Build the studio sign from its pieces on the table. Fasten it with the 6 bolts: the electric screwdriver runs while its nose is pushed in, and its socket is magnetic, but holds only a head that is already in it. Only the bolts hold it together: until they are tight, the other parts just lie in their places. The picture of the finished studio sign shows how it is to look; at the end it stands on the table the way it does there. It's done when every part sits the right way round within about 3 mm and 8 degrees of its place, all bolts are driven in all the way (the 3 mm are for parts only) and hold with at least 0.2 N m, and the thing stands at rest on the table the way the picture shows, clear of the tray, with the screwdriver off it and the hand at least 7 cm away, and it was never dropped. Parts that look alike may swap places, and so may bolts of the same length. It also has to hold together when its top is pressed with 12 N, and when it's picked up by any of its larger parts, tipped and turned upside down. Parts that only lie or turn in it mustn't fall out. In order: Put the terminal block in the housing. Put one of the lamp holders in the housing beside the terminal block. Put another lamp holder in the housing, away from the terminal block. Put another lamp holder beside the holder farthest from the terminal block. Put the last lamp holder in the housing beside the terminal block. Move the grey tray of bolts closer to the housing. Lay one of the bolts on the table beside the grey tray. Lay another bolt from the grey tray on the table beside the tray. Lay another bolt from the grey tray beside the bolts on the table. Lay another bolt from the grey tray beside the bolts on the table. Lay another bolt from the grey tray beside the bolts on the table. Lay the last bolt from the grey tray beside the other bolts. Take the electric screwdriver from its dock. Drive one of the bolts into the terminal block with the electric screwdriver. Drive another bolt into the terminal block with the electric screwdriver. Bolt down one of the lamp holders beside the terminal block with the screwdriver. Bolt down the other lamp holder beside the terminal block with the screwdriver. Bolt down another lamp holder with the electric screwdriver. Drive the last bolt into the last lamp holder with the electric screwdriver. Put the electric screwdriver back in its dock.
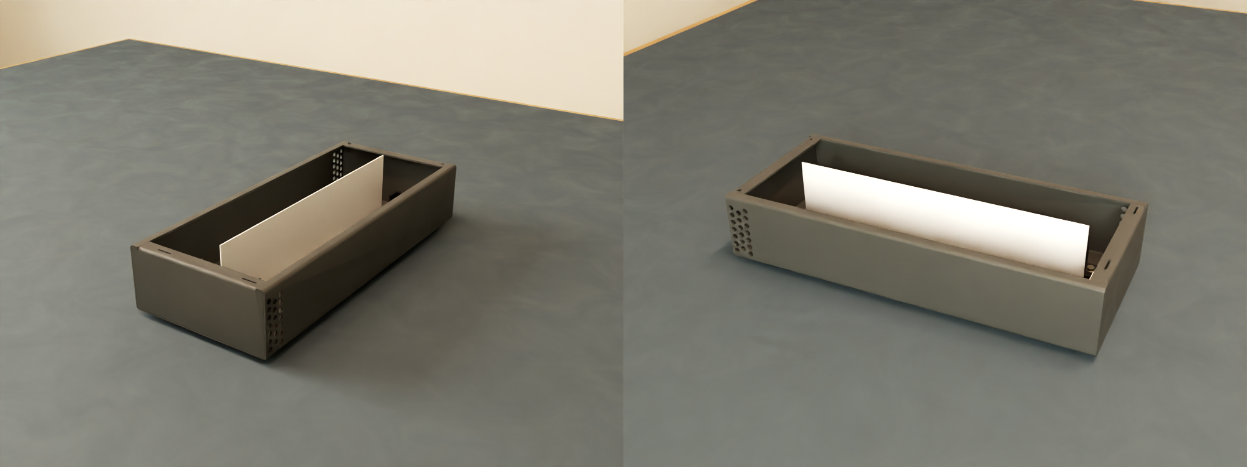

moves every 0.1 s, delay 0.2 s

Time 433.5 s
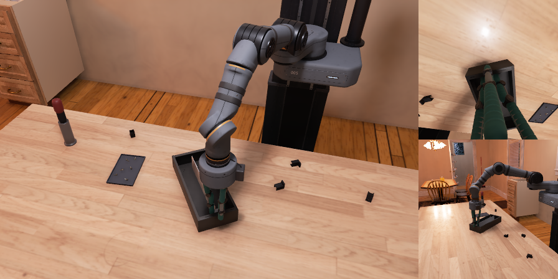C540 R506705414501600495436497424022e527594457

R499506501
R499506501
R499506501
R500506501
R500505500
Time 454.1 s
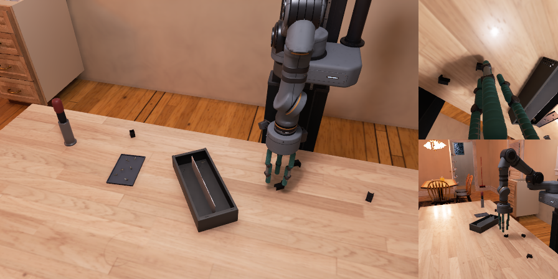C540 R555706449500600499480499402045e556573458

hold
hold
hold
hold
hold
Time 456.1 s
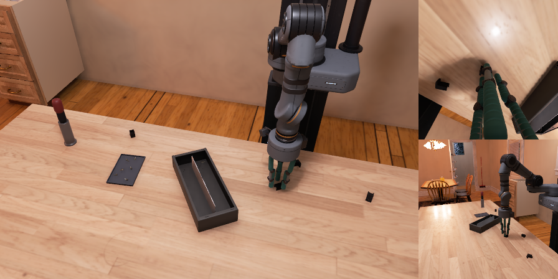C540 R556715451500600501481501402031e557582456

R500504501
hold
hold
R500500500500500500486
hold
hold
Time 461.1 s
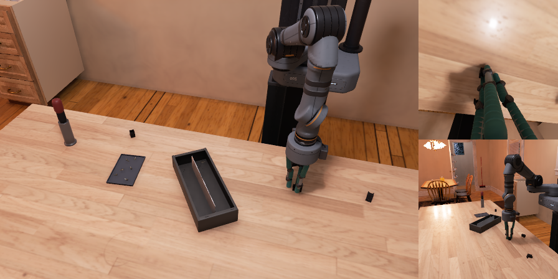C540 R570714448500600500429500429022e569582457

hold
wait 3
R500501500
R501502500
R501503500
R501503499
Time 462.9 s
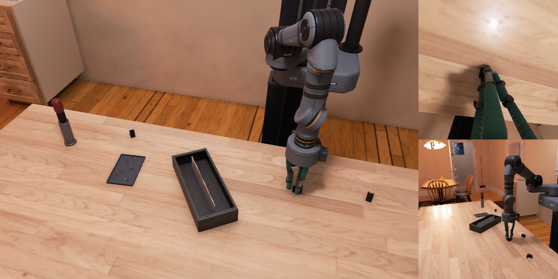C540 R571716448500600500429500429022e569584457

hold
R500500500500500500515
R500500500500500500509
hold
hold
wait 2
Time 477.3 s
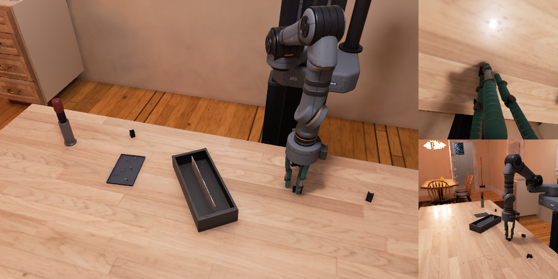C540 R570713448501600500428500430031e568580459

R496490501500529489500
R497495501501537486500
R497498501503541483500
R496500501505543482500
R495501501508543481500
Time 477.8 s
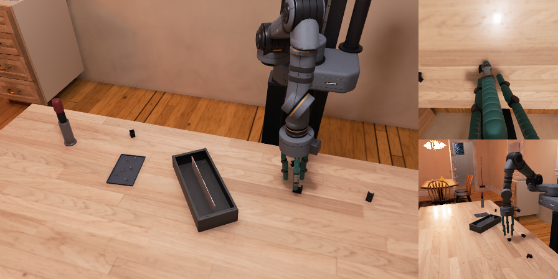C540 R569707449516599497405515472044e553580473

R495501501510542480500
R495501500512542479500
R494501501514541479500
R494502500517539479500
R495502500519537478500
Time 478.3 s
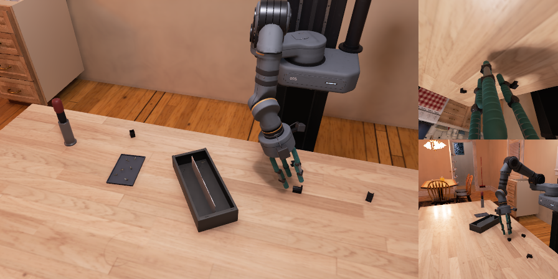C540 R567708449542590491419542542044e539586477

R496503501521535478500
R496503501523534478500
R495503502525532477500
R495502501527530477500
R495503502529528477500
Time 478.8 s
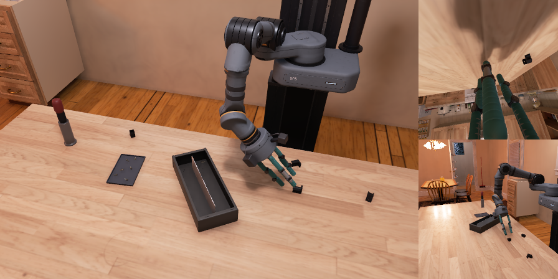C540 R564709450568571483492530595044e517601474

R496503502530526477500
R496503502528522478500
R497503501524518481500
R498503501518513486500
R499503500512508491500
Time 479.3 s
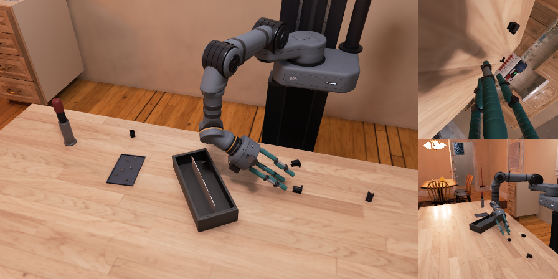C540 R561710451585549479538472588044e505618476

R499502500506504496500
hold
hold
hold
hold
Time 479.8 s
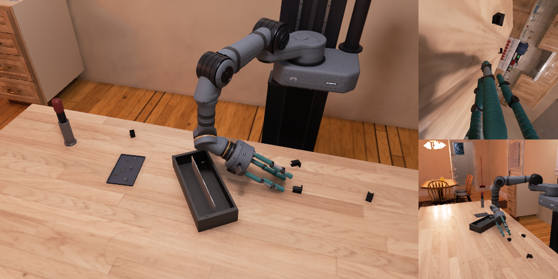C540 R561711451588542476543454578044e504623477

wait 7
R501500500
R502501499
R505502498500500500486
R508503497
R511504497
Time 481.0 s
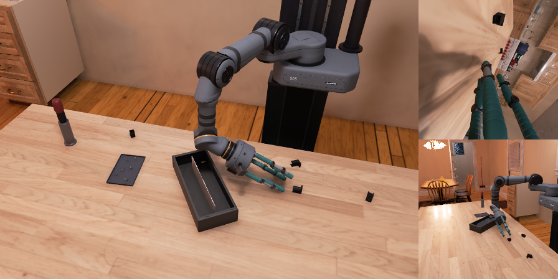C540 R561712451587542476543455578044e504623477

R513505497
R514506497
R512505497
R509504499
R506503499
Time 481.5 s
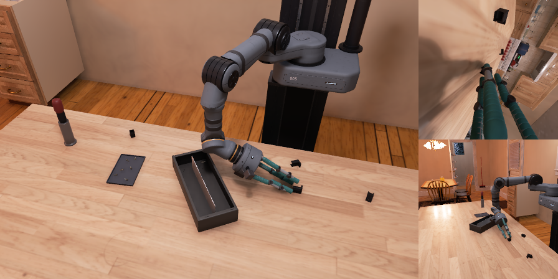C540 R568714449588542476543455578030e508625473

hold
R501501500
R500500500500500500487
hold
hold
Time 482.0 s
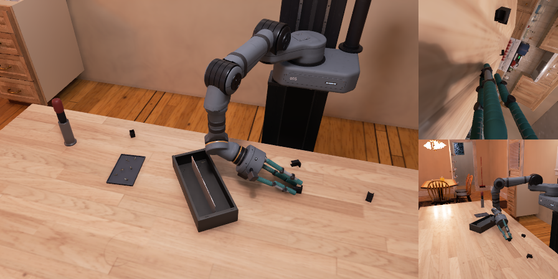C540 R570715449588542476543455578030e509626472

hold
hold
R500500500500500500493
hold
hold
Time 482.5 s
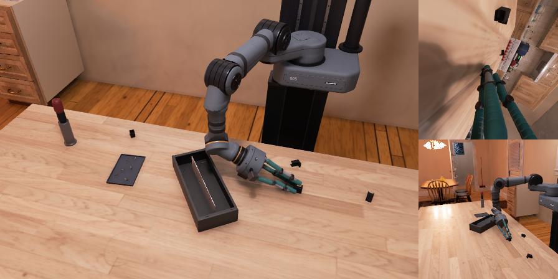C540 R570715449588542476543455578022e509626472

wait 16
R500498500
R501495500
R500491499497498502500
R498489498493495504500
R495489498486491507500
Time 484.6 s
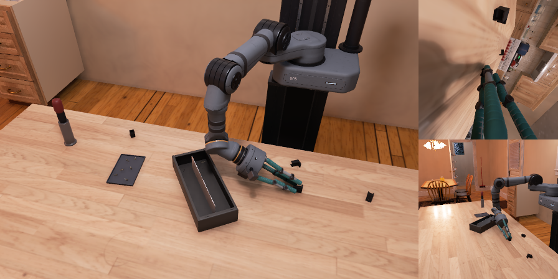C540 R570714449587542476543455578022e510623472

R493490498479487510500
R493493497474483513500
R494496495471480516500e509480503
R493497495469477517500
R492498495468476516500
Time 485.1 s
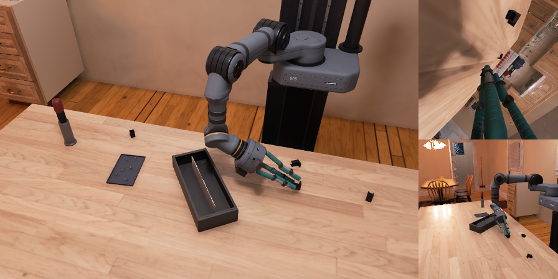C540 R567709447584551479528493596022e512613472

R492499495469476516500
R492497494470474516500
R492497495472473516500
R492499495472472515500
R492500494473470514500
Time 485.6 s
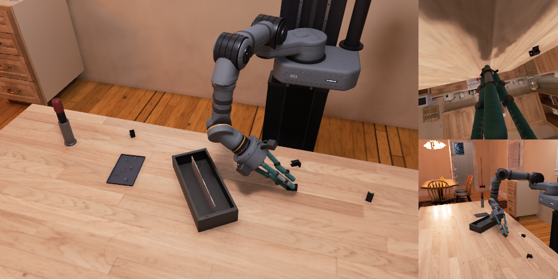C540 R563708444575564483477549584022e517603473

R491500495474469514500
R492499496475469514500
R492499496475468514500
R492501496476467513500
R492502495478466512500
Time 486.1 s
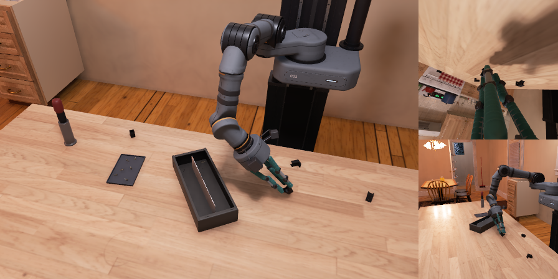C540 R558707442564576488428565526022e522598475

R492502494479466512500
R492501494480465512500
R492500495481464511500
R493500495482464511500
R494503495485468509500e510501502
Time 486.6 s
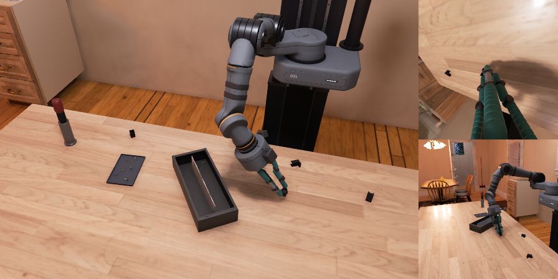C540 R554708439552585493424543452022e527595474

R495506496488474508500
R496509498493482505500
R497509499496490503500
R499509500498496501500
R500506501
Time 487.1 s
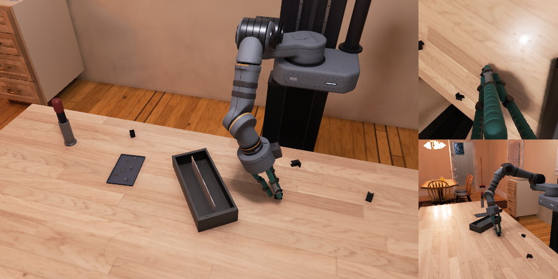C540 R551711437542591497453519414022e530597474

R500504501
R500502500500500500500
R500500500
hold
hold
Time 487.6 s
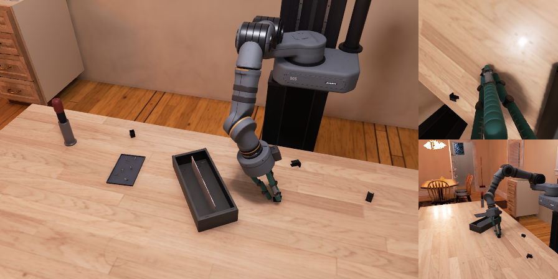C540 R551713437542591496455517413022e530599474

hold
hold
R500501500
R500502500
R500502500
R500503500
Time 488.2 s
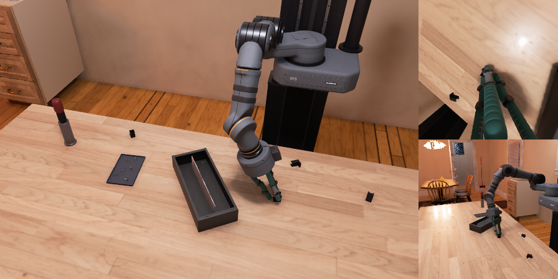C540 R551713437542591497455518413022e530599474

R500503500
R500503500
R500502500
R500500500
hold
hold
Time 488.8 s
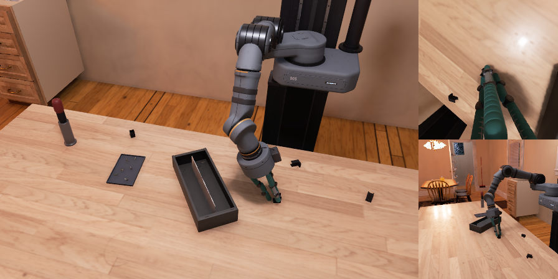C540 R551714437542591496454518413022e530600473

hold
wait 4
R500500500500500500515
R500500500500500500508
hold
hold
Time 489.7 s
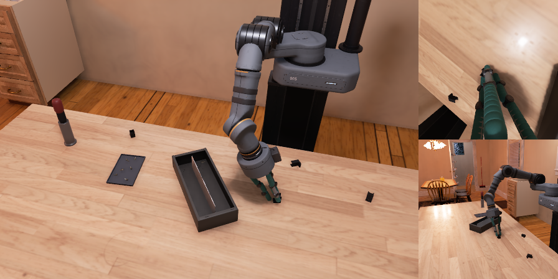C540 R551714437542591496454518413024e530600473

hold
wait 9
R499499500
R498497500
R497493500
R496489501499498501500
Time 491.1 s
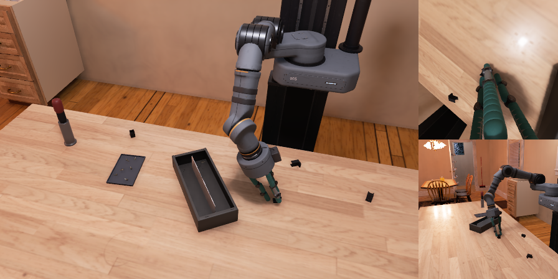C540 R551714437542591496455517413030e530599474

R496485501498494503516
R498483501496488506500
R502483500494480509500
R507486500492472513500
R512489499492465515500
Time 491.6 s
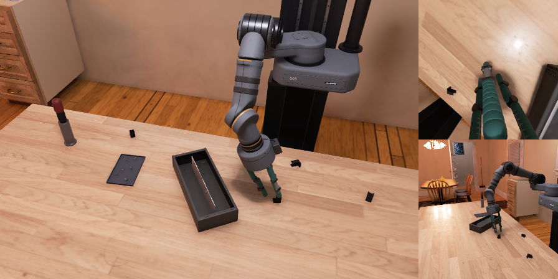C540 R549707437536593497465511407044e531594476

R515492499493462517500
R514494498495463517500
R512496499497467515500
R509497500498474511500
R507498500499482508500
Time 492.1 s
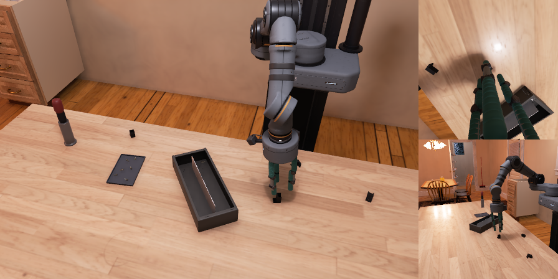C540 R556702437510600499528497404046e547584476

R504499500500490505500
R502500500501496502500
hold
hold
hold
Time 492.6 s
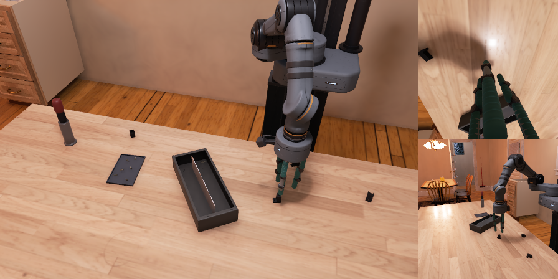C540 R558701437500600500550500413046e555582474

hold
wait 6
R500501500
R500504500
R500507500500500500486
R500510500
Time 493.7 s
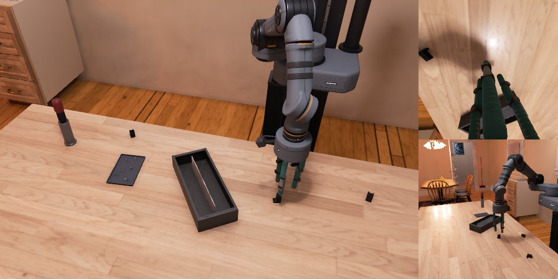C540 R558702437500600500549500413046e555582474

R500513500
R499515500
R499515500
R500513500
R501510499
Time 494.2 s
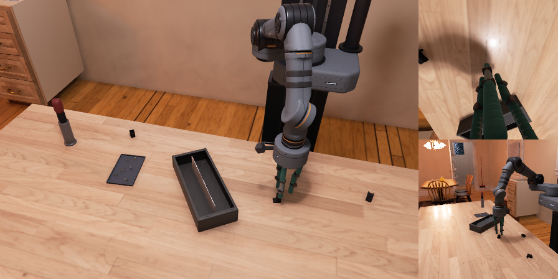C540 R558708437500600500550500413032e555586472

R501507499
R500504500
hold
hold
R500500500500500500485
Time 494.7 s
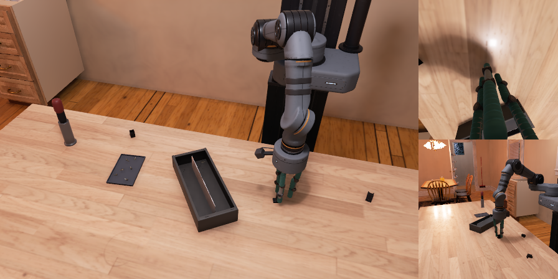C540 R558712437500600500549500413032e555589470

hold
hold
hold
hold
hold
R500500500500500500494
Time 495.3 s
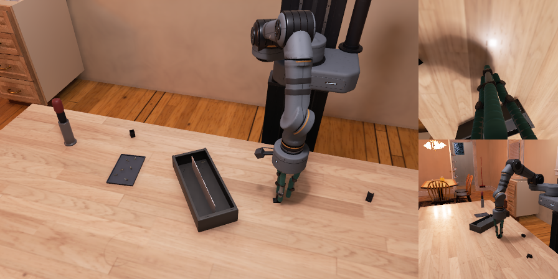C540 R558712437500600500549500413022e555589470

hold
hold
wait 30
R500498500
R499494500
R496488501499503498500
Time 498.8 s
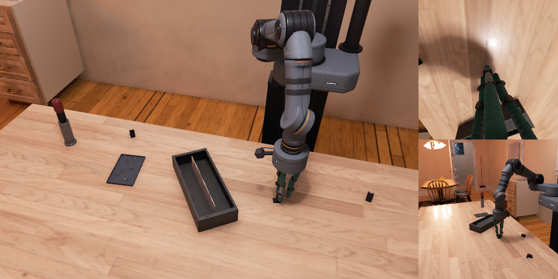C540 R558712437500600500549500413021e555589470

R492483503498507495500e485489517
R483478507496513490500
R472474510495519486500
R463473512495526481500
R459474513495531477500
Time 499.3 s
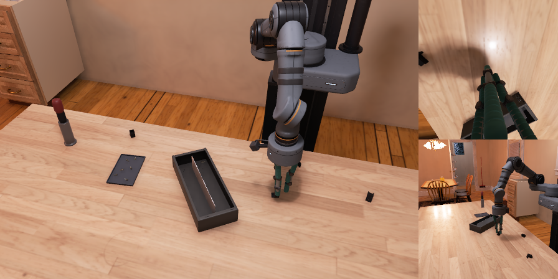C540 R553704439509599495536492407021e545582481

R457476513496535474500
R455477513497537473500
R453478514499538473500
R451480515499539473500
R452482516499539472500
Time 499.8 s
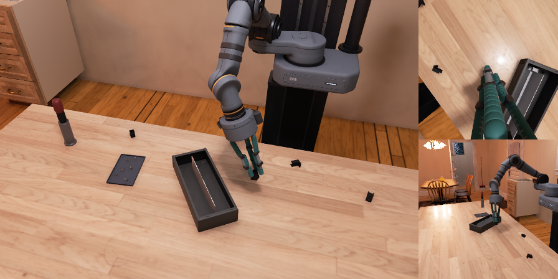C540 R531691446540588473471484406021e517582502

R454484517499539472500
R456488518498537473500
R457491519497535473500
R460493517496530475500
R466495513495524479500
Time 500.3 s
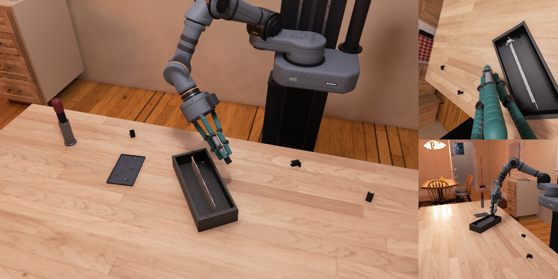C540 R506682455548563439415514448021e498590524

R476498508496517485500
R485499505498511490500
R493499503499506494500
hold
hold
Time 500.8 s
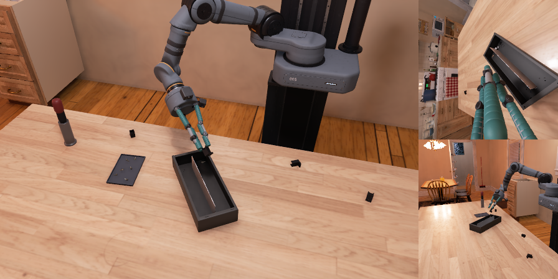C540 R492680461540545420411539478021e490597533

R500500500
hold
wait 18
R500500498502500498500
R500500495506501494500
R500501490512501489500
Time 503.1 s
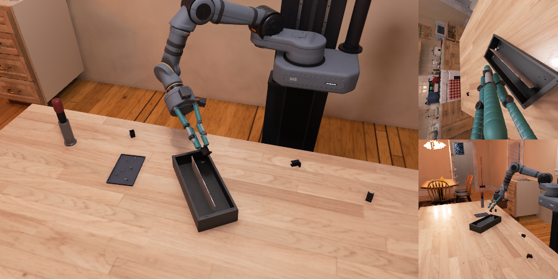C540 R492680461540544420411540478021e490597533

R500501485520502483500
R499502480528504478500
R498504477535508475500
R498505476540512477500
R499505475543515482500
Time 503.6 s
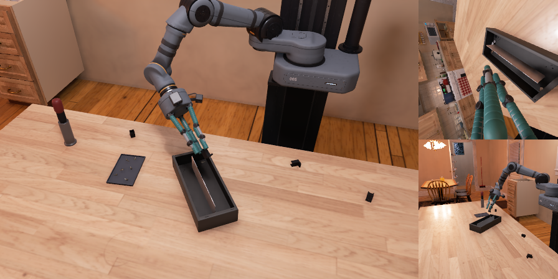C540 R492680455550555432424565496021e489596523

R501505475543519487500
R502506475542523492500
R502506475541526498500
R503507475539529503500
R503509475535533507500
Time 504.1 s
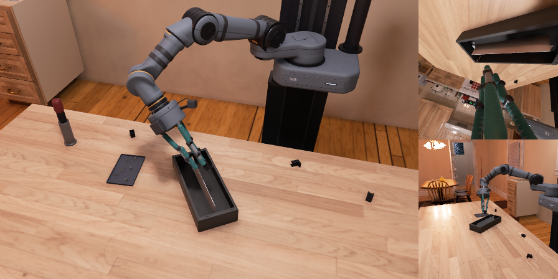C540 R491683441554579470461555574021e495600492

R503510476531536511500
R503511477526538515500e531490470
R505512478520540518500
R506511481514539518500
R505510483510535517500
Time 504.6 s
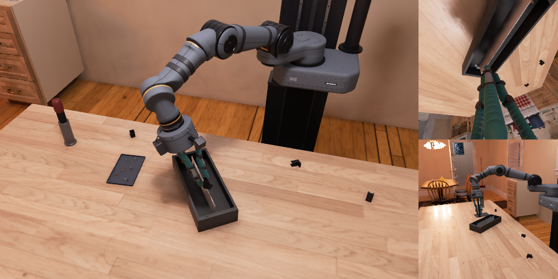C540 R493688428527596495517501599021e511597474

R504508486506527514500
R503507490503519510500
R501504495501511506500
R500501498
R500500500500501501500
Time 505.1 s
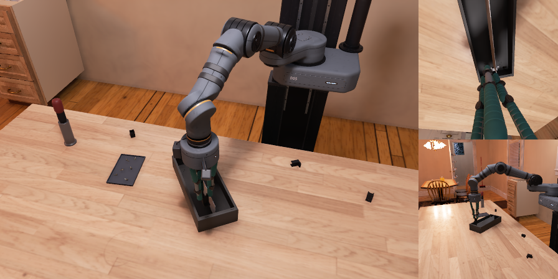C540 R495693421501600500564499577021e521594466

hold
hold
hold
hold
hold
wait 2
